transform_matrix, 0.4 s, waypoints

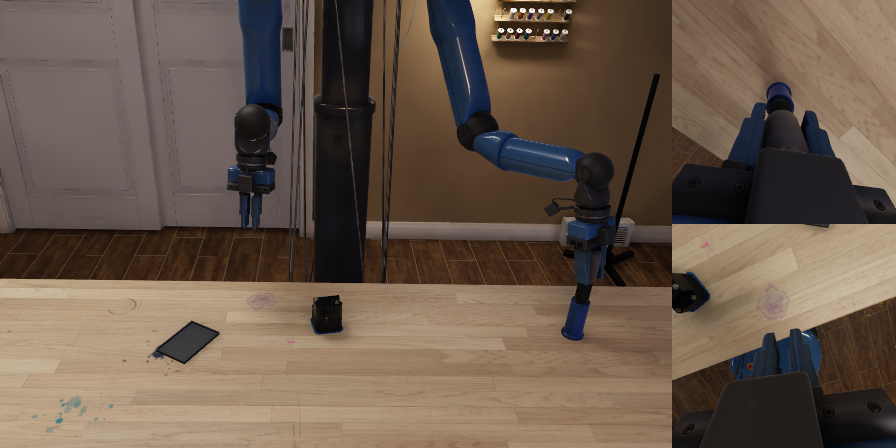R 384 -223 197, 21 -4 -98, -21 -98 -1, 14. L 529 501 160, 20 10 -97, 53 -85 2, 37. Base. Camera 1633 -74 877, -88 3 -48, 2 100 3
right matrix: 0.956 -0.208 0.209 0.384 -0.205 -0.978 -0.038 -0.223 0.212 -0.006 -0.977 0.197; gripper: 0.014
left matrix: 0.823 0.532 0.198 0.529 0.523 -0.846 0.103 0.501 0.222 0.018 -0.975 0.160; gripper: 0.037
base: 0.000 0.000 0.000

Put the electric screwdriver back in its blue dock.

right matrix: 0.956 -0.208 0.207 0.383 -0.205 -0.978 -0.038 -0.223 0.211 -0.006 -0.978 0.197
left matrix: 0.824 0.531 0.199 0.529 0.520 -0.847 0.105 0.501 0.225 0.017 -0.974 0.158; gripper: 0.062
base: 0.001 -0.001 0.000
